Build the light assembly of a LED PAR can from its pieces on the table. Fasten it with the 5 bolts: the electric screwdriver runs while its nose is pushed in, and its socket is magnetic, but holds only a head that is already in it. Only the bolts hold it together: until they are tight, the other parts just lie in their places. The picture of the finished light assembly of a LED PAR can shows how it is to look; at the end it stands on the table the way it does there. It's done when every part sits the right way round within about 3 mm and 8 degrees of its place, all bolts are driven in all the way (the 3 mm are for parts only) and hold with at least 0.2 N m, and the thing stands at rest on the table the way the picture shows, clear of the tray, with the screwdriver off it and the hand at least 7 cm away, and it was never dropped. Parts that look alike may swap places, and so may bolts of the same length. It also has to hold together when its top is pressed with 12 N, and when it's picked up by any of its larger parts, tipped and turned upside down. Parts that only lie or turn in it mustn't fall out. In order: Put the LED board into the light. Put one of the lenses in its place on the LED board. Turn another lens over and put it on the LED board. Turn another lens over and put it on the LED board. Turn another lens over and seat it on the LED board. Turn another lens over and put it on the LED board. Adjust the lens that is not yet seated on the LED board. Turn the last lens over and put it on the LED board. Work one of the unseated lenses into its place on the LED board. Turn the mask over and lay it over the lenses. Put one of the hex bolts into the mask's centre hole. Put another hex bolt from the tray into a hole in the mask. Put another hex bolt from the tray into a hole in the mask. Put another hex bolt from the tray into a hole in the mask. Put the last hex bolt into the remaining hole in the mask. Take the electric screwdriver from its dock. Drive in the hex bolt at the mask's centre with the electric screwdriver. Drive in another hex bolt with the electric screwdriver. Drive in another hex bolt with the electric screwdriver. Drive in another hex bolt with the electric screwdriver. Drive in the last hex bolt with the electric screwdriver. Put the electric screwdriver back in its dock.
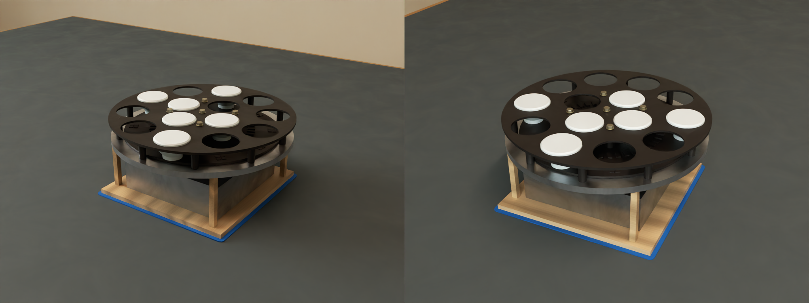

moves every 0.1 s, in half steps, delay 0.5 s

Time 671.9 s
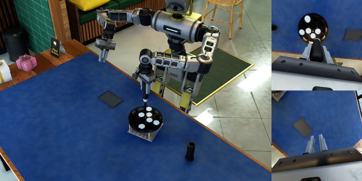C540 R448749621476591465415463462015e443715708 L513755560500600499440500580035e584710559

L500510500
hold
hold
hold
hold
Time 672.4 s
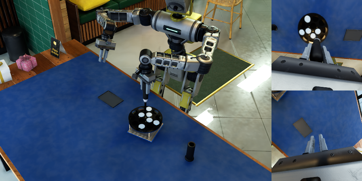C540 R448749621476591465415463462015e443715708 L513755560500600499440500580035e584710559

L502510500
hold
hold
hold
L500510500
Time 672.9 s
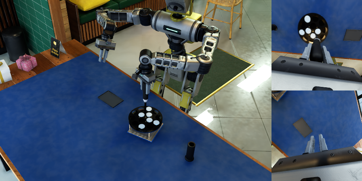C540 R448749621476591465415463462015e443715708 L513755560500600499440500580035e584711559

hold
hold
hold
hold
hold
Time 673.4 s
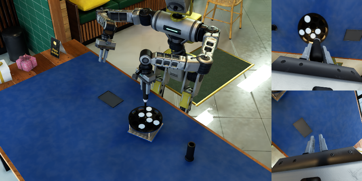C540 R448749621476591465415463462015e443715708 L513755560500600499440500580035e585711559

hold
hold
hold
hold
hold
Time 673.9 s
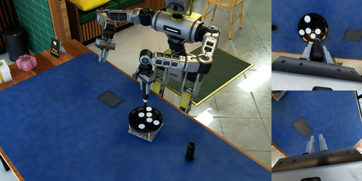C540 R448749621476591465415463462015e443715708 L513755560500600499440500580035e584711559

hold
hold
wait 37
L500504500
L500496502
L500488502
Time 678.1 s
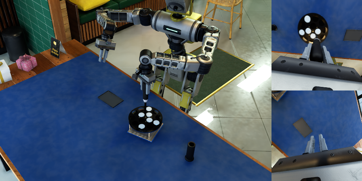C540 R448749621476591465415463462015e443715708 L513755560500600499440500580035e584711559

L500480498
L501466494
L501468486
L500480475
L502492467
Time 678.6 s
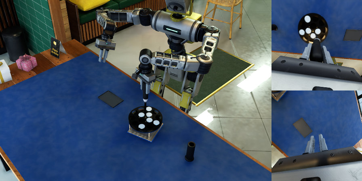C540 R448749621476591465415463462015e443715708 L513755560500600499440501580035e584710559

L502500466
L502504474
L501504488
L501502496
L500500500
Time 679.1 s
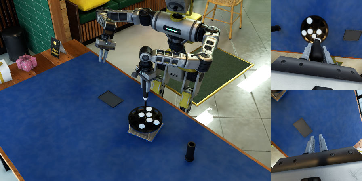C540 R448749621476591465415463462015e443715708 L513749556500600500440500580035e584707559

hold
hold
hold
hold
L500498500
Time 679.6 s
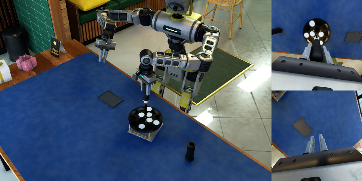C540 R448749621476591465415463462015e443715708 L513750551500600500440500580035e584708559

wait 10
L498502500
L498508500
L498510500
L500508500
L500508500
L500510500
L500510500
L502510500
L502508500
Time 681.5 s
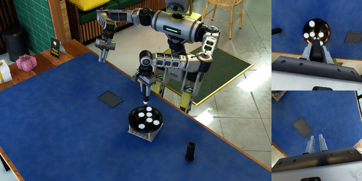C540 R448749621476591465415463462015e443715708 L513752551500600500440500580035e584708559

L500510500
L500510500
hold
L500508500
L500508500
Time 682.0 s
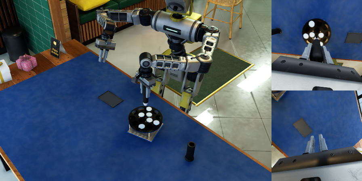C540 R448749621476591465415463462015e443715708 L513754551500600500440500580035e584710559

L500506500
L500508500
hold
L500508500
L500508500
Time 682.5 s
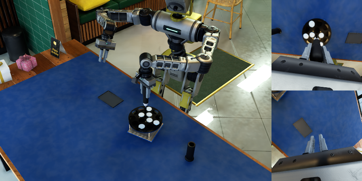C540 R448749621476591465415463462015e443715708 L513755551500600499440501580035e584710559

hold
L500510500
hold
hold
hold
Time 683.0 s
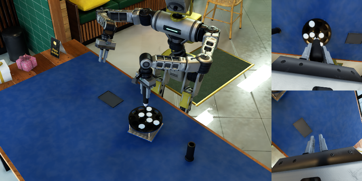C540 R448749621476591465415463462015e443715708 L513755551500600499439500580035e584710559

hold
hold
hold
hold
hold
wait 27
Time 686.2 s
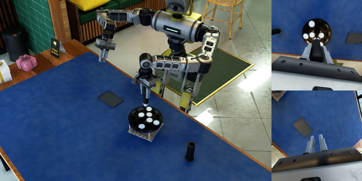C540 R448749621476591465415463462015e443715708 L513755551500600499440501580035e584710559

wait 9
L500506500
L500500500
L500490500
L500480500
L500464500
L500454498
L509460490
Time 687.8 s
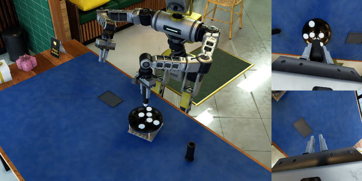C540 R448749621476591465415463462015e443715708 L513755551500600499440501580035e584710559

L522466479500498500500
L543472461500496500500
L561476445500496500500
L572482435500496500500
L574488432500496500500
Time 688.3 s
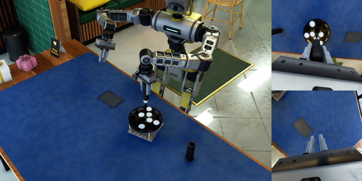C540 R448749621476591465415463462015e443715708 L513748551500600500440500580035e584707559

L577490430500496500500
L579490429500494500500
L582490425498494500500
L580492425498494500500
L578490426500496500500
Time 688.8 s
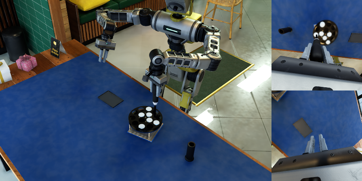C540 R448749621476591465415463462015e443715708 L527742538500600500438500578035e593704557

L575486430500496500500
L571486431500496500500
L568492434500496500500
L560500441498496500500
L549506450
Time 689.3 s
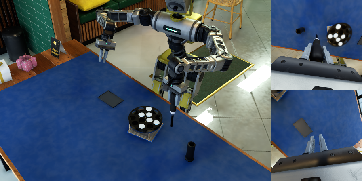C540 R448749621476591465415463462015e443715708 L549740518500600500434500575035e607704555

L533512465
L519518480
L508520492
L503516497
L500508500
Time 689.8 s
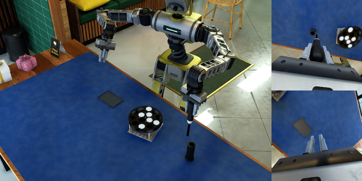C540 R448749621476591465415463462015e443715708 L567739501500600500432500573035e610702556

L500502502
hold
hold
hold
hold
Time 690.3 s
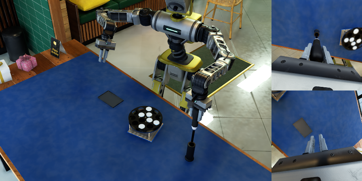C540 R448749621476591465415463462015e443715708 L570743497500600499432501573035e609703556

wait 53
L500500500
L500504500
L498512500
L498524500
L500534500
L502544500
L502552500
L500558500
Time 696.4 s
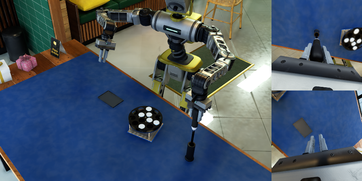C540 R448749621476591465415463462015e443715708 L570744497500600499432501573035e610704555

L500562498
L502562500
L503556503
L501546502
L500536502
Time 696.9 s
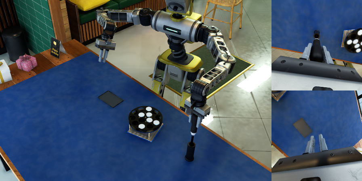C540 R448749621476591465415463462015e443715708 L570755497500600499432501573035e611708555

L500524502
L501516502
L502508500
L500504498
hold
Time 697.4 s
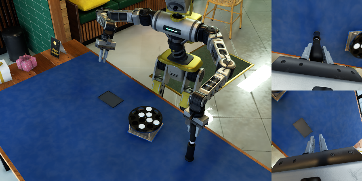C540 R448749621476591465415463462015e443715708 L571770497500600499432501573035e613716555

hold
hold
hold
hold
L502502500500500498521
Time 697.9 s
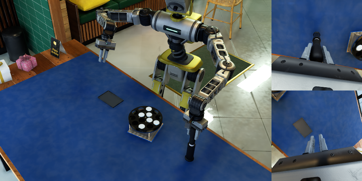C540 R448749621476591465415463462015e443715708 L571775497500600499432500573035e613718556

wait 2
L498500500
L498496500
L498490500
L500480500
L500466500
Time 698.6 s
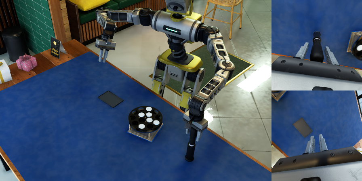C540 R448749621476591465415463462015e443715708 L571775497501600500432501573056e612718556

L500452500
L498442500
L497438497
L499442498
L500452500
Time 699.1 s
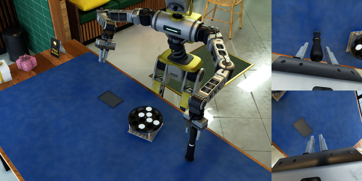C540 R448749621476591465415463462015e443715708 L571772497501600500432501573056e612717556

L500468502
L500480502
hold
hold
hold
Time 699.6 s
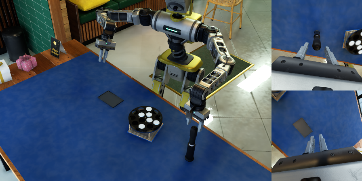C540 R448749621476591465415463462015e443715708 L571757496501600500432501573056e611710555

hold
hold
hold
hold
hold
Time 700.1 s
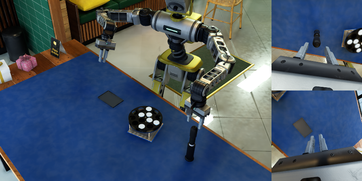C540 R448749621476591465415463462015e443715708 L570753497501600500432501573056e611708555

hold
hold
hold
hold
hold
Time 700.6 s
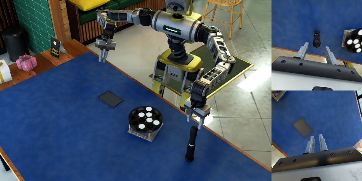C540 R448749621476591465415463462015e443715708 L571753497501600500432501573056e611708555

done
